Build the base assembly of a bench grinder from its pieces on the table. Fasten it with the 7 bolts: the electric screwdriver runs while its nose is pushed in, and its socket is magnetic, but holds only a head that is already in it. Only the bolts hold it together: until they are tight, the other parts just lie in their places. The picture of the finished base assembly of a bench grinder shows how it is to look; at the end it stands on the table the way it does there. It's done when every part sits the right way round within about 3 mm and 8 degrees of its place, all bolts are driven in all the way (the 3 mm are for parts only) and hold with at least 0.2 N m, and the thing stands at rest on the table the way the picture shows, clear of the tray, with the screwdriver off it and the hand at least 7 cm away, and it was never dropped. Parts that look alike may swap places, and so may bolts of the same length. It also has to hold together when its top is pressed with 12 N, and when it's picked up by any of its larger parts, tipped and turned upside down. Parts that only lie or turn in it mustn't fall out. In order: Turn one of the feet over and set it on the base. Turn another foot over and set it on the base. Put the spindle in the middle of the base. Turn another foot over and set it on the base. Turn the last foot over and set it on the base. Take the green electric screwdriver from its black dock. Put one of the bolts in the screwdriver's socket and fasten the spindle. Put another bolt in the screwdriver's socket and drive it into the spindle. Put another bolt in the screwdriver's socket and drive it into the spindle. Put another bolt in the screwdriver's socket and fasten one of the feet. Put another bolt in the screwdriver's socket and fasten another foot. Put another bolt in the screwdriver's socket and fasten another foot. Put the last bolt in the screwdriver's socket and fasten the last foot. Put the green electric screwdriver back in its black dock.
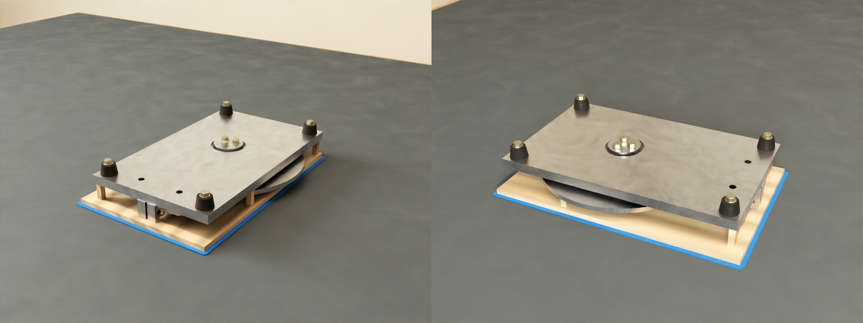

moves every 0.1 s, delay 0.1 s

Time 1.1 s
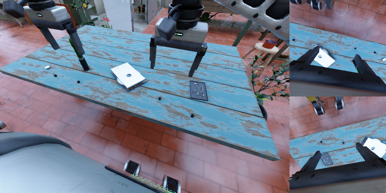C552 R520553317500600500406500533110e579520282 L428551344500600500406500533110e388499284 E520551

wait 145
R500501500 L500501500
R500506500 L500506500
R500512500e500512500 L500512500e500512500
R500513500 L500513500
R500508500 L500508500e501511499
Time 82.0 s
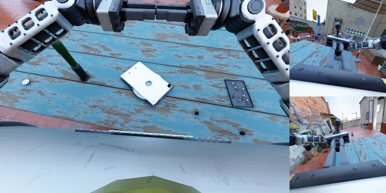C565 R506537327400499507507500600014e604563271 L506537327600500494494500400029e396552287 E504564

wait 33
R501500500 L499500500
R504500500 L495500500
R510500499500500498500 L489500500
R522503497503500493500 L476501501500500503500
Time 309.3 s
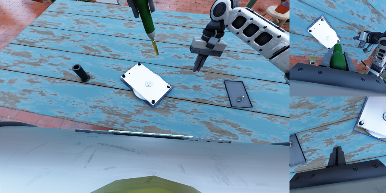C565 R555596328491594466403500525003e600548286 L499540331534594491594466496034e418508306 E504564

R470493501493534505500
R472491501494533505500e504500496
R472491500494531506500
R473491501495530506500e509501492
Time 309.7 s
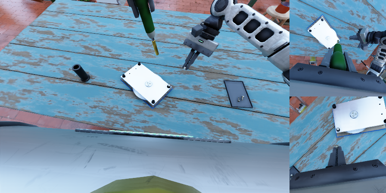C565 R543592328467588467428500570003e599549286 L499540331534594491594466496034e418508306 E504564

R474492501496529507500
R475491501497527507500
R477491500498524507500e510502489
R479491500498522506500
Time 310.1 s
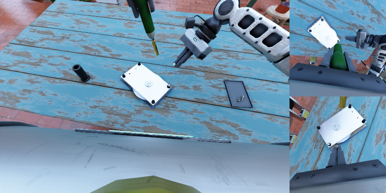C565 R530588329445582482469500595003e604550281 L499540331534594491594466496034e418508306 E504564

R481492499499520506500
R482492499500518505500
R484493499500516504500
R486494499500514504500e505499495
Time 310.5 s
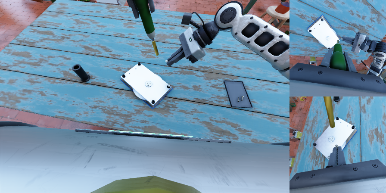C565 R522585328437577497494500600003e606551278 L499540331534594491594466496034e418508306 E504564

R488495499500512504500
R490495499500510503500
R491495499500508503500
R492496499500507502500
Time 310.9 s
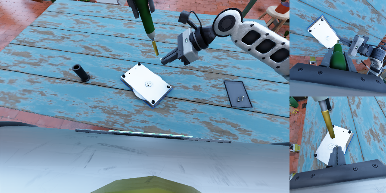C565 R517582328433574509513500599003e608551276 L499540331534594491594466496034e418508306 E504564

R494497499501506502500
R495498498501504502500
R497498499500503501500e502497500
R498498500
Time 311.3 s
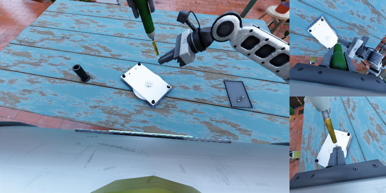C565 R514581328432571515522500598003e608552275 L499540331534594491594466496034e418508306 E504564

R499499500500501500500
hold
hold
hold
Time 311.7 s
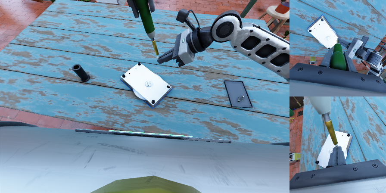C565 R513580328432571517524500597003e608551276 L499540331534594491594466496034e418508306 E504564

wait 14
L500501500
L500504499
L501506499
L501506499
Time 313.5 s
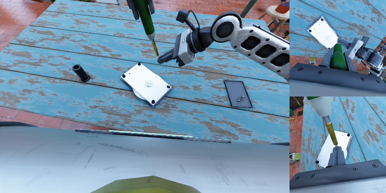C565 R513580328432571517524500597003e608551276 L500542331534594491594466496034e418509306 E504564

L501505499
L501504499498496500500
L501502500495485501500
L501501500491476502500e499494498
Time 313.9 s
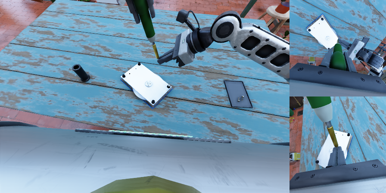C565 R514581327432571516524500597003e608551276 L500544331534594491594466501034e418510307 E504564

R500499500 L500499500490471503500
L500499499489468503500
L500499499489468503500
L500499500488468503500e499492498
